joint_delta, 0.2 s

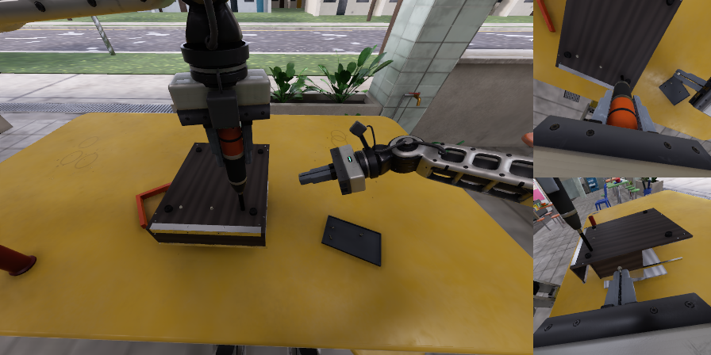R joints 75 61 -91 107 -36 39 -77, 427 -92 164, 7 91 -40, 100 -8 -1, 2. L joints 115 26 -89 108 -65 94 -87, 353 54 290, 1 0 -100, 16 -99 0, 34. Torso joints 358. Base. Head 0 45. Camera 121 0 474, 71 0 -71, 0 -100 0

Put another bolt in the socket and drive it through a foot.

R445483548478565508422498 L497501498502498497500490 B500500500 E501500
